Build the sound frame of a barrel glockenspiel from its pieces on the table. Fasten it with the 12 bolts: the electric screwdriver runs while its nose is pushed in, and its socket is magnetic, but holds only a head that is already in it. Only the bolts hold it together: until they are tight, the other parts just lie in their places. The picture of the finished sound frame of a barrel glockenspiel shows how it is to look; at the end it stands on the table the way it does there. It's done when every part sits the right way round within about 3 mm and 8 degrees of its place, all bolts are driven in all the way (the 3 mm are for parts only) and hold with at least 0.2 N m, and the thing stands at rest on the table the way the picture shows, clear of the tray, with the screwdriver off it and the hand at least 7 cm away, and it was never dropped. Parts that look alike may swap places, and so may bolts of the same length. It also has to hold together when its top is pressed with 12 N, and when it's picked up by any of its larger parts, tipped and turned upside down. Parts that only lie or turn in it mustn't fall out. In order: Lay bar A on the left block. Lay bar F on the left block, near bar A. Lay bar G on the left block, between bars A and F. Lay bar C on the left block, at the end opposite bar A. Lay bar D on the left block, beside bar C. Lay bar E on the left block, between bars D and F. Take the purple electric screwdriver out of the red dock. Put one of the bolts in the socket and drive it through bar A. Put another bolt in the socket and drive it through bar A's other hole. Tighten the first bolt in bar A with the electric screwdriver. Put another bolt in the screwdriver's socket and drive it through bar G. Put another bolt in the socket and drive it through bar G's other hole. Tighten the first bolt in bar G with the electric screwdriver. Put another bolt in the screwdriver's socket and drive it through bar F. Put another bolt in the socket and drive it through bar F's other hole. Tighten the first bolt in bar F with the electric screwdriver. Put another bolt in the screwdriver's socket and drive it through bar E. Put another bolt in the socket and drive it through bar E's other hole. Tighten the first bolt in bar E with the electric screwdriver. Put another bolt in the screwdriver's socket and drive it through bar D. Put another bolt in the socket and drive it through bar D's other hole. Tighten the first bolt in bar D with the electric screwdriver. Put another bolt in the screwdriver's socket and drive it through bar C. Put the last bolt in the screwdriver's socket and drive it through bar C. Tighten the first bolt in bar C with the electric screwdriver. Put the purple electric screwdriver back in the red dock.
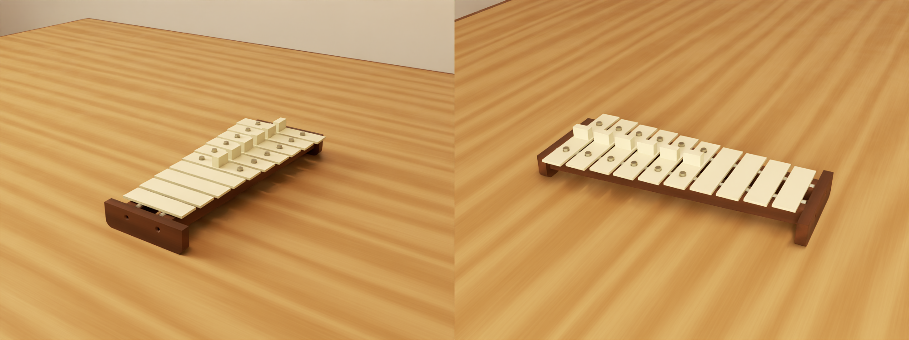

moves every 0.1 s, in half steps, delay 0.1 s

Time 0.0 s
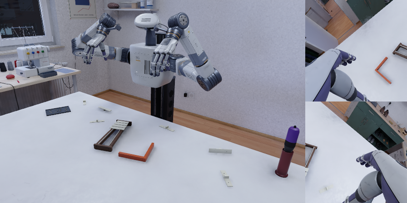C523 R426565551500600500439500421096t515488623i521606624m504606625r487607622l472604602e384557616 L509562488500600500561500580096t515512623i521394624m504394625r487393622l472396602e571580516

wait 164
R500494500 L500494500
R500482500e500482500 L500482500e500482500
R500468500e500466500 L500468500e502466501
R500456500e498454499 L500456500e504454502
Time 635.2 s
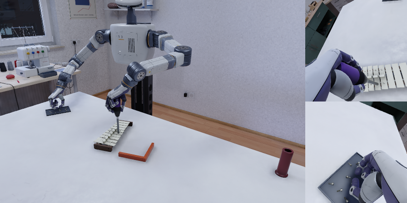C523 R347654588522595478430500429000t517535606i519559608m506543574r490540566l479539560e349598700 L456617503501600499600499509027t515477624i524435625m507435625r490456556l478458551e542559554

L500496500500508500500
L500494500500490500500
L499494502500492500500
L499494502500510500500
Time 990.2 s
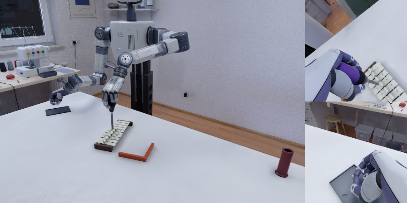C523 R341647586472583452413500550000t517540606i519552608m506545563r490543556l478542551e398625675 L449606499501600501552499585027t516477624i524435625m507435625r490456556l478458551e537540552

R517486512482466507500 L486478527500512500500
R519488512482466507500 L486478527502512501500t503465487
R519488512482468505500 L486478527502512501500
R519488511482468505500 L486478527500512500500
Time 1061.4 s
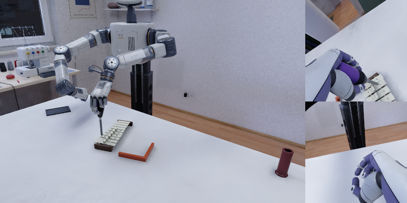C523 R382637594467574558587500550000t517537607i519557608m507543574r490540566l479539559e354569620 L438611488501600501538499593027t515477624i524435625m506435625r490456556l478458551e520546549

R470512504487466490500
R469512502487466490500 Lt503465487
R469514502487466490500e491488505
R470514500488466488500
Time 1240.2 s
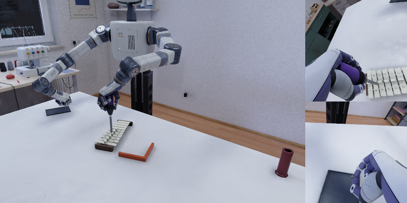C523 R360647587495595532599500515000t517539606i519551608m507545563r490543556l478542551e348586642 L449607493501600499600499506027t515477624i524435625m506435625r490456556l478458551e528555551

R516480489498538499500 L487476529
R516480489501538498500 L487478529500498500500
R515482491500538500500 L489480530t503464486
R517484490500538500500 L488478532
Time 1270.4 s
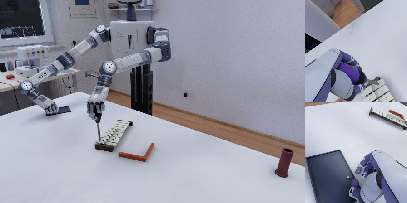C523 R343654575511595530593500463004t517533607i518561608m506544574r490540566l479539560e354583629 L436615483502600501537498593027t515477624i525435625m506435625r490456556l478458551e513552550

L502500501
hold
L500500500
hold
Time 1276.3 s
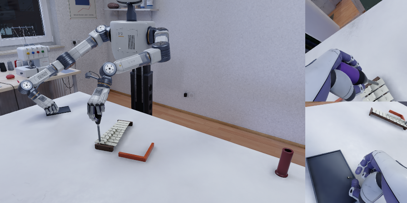C523 R343654575511595530593500463004t517533607i518561608m506544574r490540566l479539560e354583629 L436617482502600501537499593027t515478624i524436625m506436625r490456556l478458551e513553550

L502502501
L500502500
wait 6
L500502500500496500500
L500500500500492500500
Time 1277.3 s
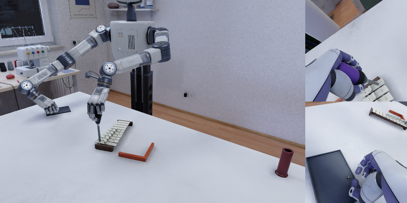C523 R343654575511595530593500463004t517533607i518561608m506544574r490540566l479539560e354583629 L436616483502600501537499593027t515478624i524436625m506436625r490456556l478458551e513553550

L500498500500492500500
L500496500500494500500
L500496500500504500500
L500494500500512500500
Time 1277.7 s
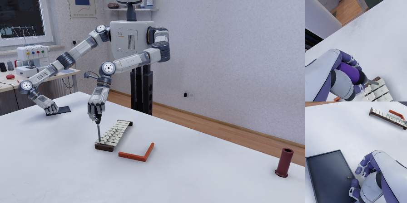C523 R343654575511595530593500463004t517533607i518561608m506544574r490540566l479539560e354583629 L436616483502600501532499595027t515478624i524436625m506436625r490456556l478458551e512553550

L502494501500504500500
L502494501500490500500
L500492500500498500500i496516494
L499492502500514500500
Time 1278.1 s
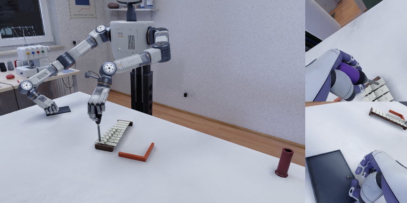C523 R343654574511595530593500463004t517533607i518561608m506544574r490540566l479539560e354583629 L436616483502600501533498595027t515477624i525436625m506436625r490456556l478458551e513553550

L500492500500504500500
L502494501500488500500
L499496502500496500500e498492499
L499496502500512500500
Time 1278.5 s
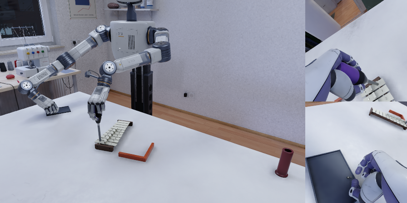C523 R343654575511595530593500463004t517533607i518561608m506544574r490540566l479539560e354583629 L436615483502600501533499594027t515478624i522435625m506436625r490456556l478458551e513552550

L500496500500506500500
L502496501500490500500
L499496502500494500500
L497494501500506500500t502465487i499516495
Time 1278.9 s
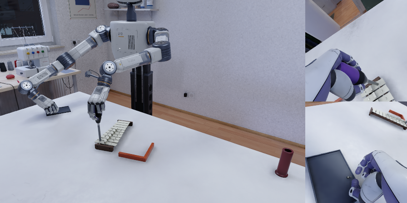C523 R343654575511595530593500463004t517533607i518561608m506544574r490540566l479539560e354583629 L437615483502600501534498594027t515478624i522435625m506436625r490456556l478458551e513552550

hold
hold
hold
Li497516494
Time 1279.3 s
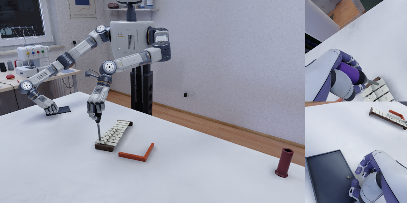C523 R343654575511595530593500463004t517533607i518561608m506544574r490540566l479539560e354583629 L436615483502600501537498593027t515478624i524435625m506436625r490456556l478458551e513552550

hold
hold
hold
hold
hold
hold
hold
hold
hold
hold
hold
hold
hold
hold
hold
hold
hold
hold
hold
hold
hold
Lt502465487
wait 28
Lt501465487
hold
hold
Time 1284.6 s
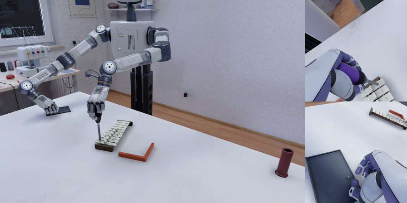C523 R343654575511595530593500463004t517533607i518561608m506544574r490540566l479539560e354583629 L436615483502600501537498593027t514478624i523435625m506436625r490456556l478458551e513552550

Lt502465487
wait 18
Lt503465487
hold
hold
hold
hold
hold
hold
hold
hold
R501500503
R504500506
R504504511
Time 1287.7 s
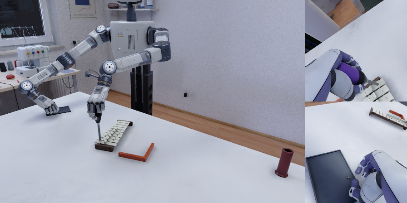C523 R344654575511595530593500463004t517533607i518561608m506544574r490540566l479539560e354584631 L436615483502600501537498593027t514478624i523435625m506436625r490456556l478458551e513552550

R503506512
R505508509
R504510506
R503510503
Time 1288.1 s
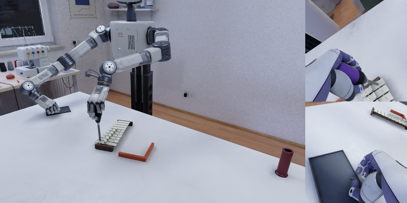C523 R345656577511595530593500463004t517533607i518561608m506544574r490540566l479539560e353586634 L436615483502600501537498593027t514478624i523435625m506436625r490456556l478458551e513552550

R501510503
hold
R500504500
hold
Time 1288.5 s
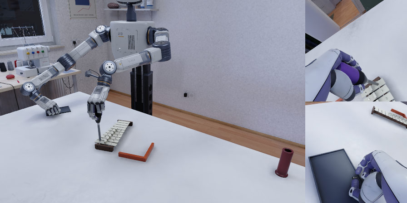C523 R345658577512595530593500463004t517533607i518561608m506544574r490540566l479539560e354586633 L436615483502600501537498593027t514478624i523435625m506436625r490456556l478458551e513552550

hold
R499500502
hold
hold
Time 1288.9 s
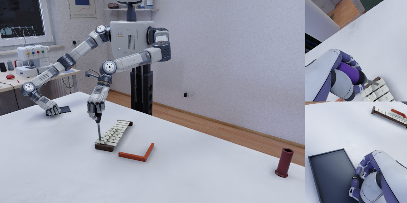C523 R345658577511595530593500463005t517533607i518561607m506544574r490540566l479539560e354586633 L436615483502600501537498593027t514478624i523435625m506436625r490456556l478458551e513552550

hold
Ri499501500
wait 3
R500502500
hold
Ri499500501
Rt500505500i500496501
hold
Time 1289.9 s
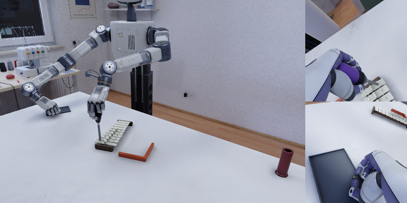C523 R345658577512595530593500463005t517533607i518561607m506544574r490540566l479539560e354586633 L436615483502600501537498593027t514478624i523435625m506436625r490456556l478458551e513552550

Ri500495501
R499500502i500495500
Ri500495500
Rt500501500i501495500
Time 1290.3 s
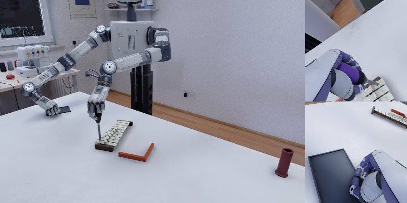C523 R345657577511595530593500463000t517538607i519555608m506544574r490540566l479539560e354586633 L436615483502600501537498593027t514478624i523435625m506436625r490456556l478458551e513552550

Rt500502500
R502500501t500504500
Rt500502499i500498499m500500499l500500499
R500502500t500502498i500497498m500500497r500500498l500500498
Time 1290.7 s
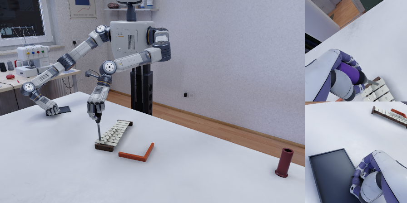C523 R345658577511595530593500463000t517540607i519552609m506544574r490540566l479539560e354586633 L436615483502600501537498593027t514478624i523435625m506436625r490456556l478458551e513552550

R499502502t501502498r500500497l500500497
R500502504m500500497
R500502509m500500497r500500497l500500498
R501502512l500501498
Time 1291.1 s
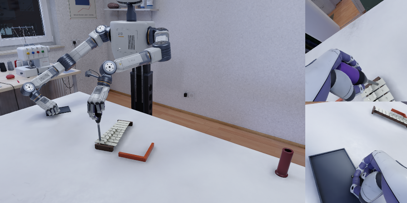C523 R345658578511595530593500463000t518540606i519551607m507544571r491540563l479539557e353586634 L436615483502600501537498593027t514478624i523435625m506436625r490456556l478458551e513552550

R501502513m500500498r499501498
R501502513
R501502512
R502500510
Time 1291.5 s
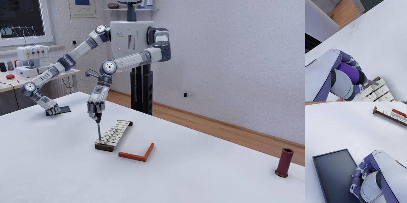C523 R345658580511595530593500463000t518540606i519551607m507544569r490541561l478541555e352588638 L436615483502600501537498593027t514478624i523435625m506436625r490456556l478458551e513552550

R501500512
R501500512
R500502509
R500502511
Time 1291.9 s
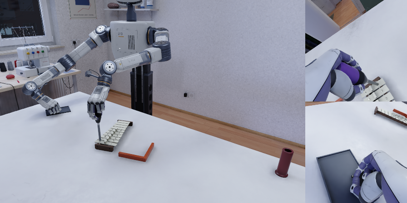C523 R345658582511595530593500463000t518540606i519551607m507544568r490541561l478541555e351589641 L436615483502600501537498593027t514478624i523435625m506436625r490456556l478458551e513552550

R500500511
R501500512
R502502510
R501502512
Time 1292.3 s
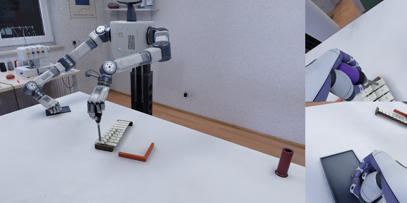C523 R345658584511595530593500463000t518540606i519551607m507544568r490541561l478541555e350590644 L436615483502600501537498593027t514478624i523435625m506436625r490456556l478458551e513552550

R500500509
hold
R499502502
hold
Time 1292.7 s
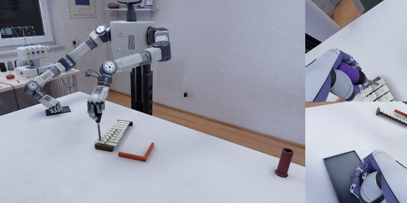C523 R345658586511595530593500463000t518540606i519551607m507544568r490541561l478541555e349590646 L436615483502600501537498593027t514478624i523435625m506436625r490456556l478458551e513552550

hold
hold
hold
Re548544484
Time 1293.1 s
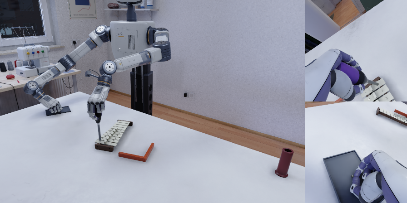C523 R345658586511595530593500463000t518540606i519551607m507544568r490541561l478541555e349590646 L436615483502600501537498593027t514478624i523435625m506436625r490456556l478458551e513552550

hold
hold
Rt500500499i500501500m500500502r500500502l501499501
Rt500497500i499505501r500499504l500500502
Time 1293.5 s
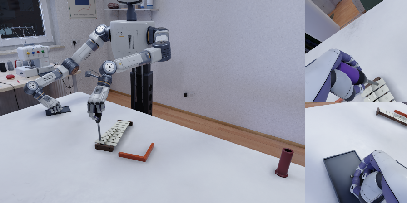C523 R346658586512595530593500463000t518539606i519551607m507544569r490541561l478540555e355596644 L436615483502600501537498593027t514478624i523435625m506436625r490456556l478458551e513552550

Rt500496501i499507501r500499505
Rt500497501i499507501m500500502r500499503l500500502
Ri499505501m500500502r500500502
R502498501500498500500i500502500
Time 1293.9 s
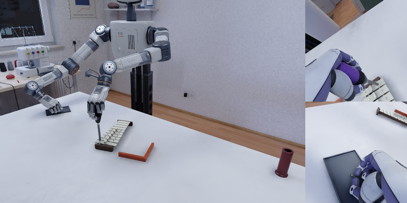C523 R345658586511595530593500463000t518536606i518558608m507544571r490540565l478540558e355596644 L436615483502600501537498593027t514478624i523435625m506436625r490456556l478458551e513552550

R500492500500492500500m499500502l500500501
R501488498500484500500i500499500
R500486496500478500500m500500502
R501486492500474500500l501499501
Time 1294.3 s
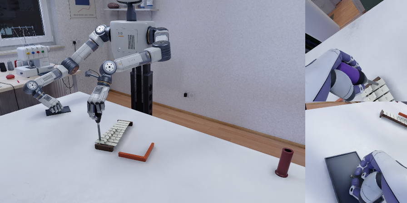C523 R345656585508595531596500473000t518536607i518558608m506544573r490540566l478540559e355594641 L436615483502600501537498593027t514478624i523435625m506436625r490456556l478458551e513552550

R501488492500474500500m500500501
R504490491500474500500
R501494492500480500500
R501496492501484498500
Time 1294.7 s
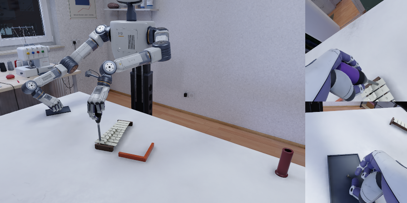C523 R345655583503595532600500491000t518536607i518558608m506543574r490540566l479539559e357590634 L436615483502600501537498593027t514478624i523435625m506436625r490456556l478458551e513552550

R501498494500490500500
R500498496500494500500 Lt503465487
R501500498500496500500
hold
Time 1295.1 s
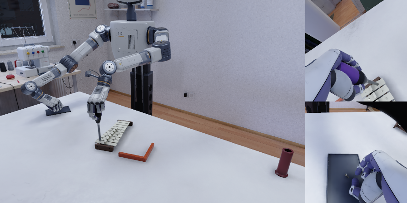C523 R345654582501595532600500496000t518536607i518558608m506543574r490540566l479539559e358588631 L436615483502600501537498593027t514478624i523435625m506436625r490456556l478458551e513552550

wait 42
Li498515495
hold
hold
hold
Li497516495
hold
hold
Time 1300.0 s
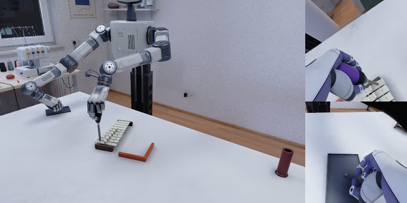C523 R346654582501595532600500497000t518536607i518558608m506543574r490540566l479539559e358588631 L436615483502600501537498593027t514477624i523435625m506436625r490456556l478458551e513552550

hold
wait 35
R500500504500502500500
R502502510500504500500t500499500i500501500
R504504517500506500500
